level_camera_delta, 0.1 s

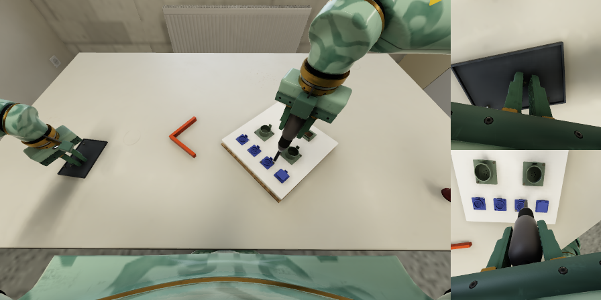R 157 298 245, 0 100 0, 82 0 -57, 34. L -498 493 264, -1 100 0, -54 0 -84, 10. Base. Head 0 58. Camera 509, 0 85 53, 100 0 0

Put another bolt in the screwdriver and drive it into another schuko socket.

R500499500500500500466 L500495500 B500500500
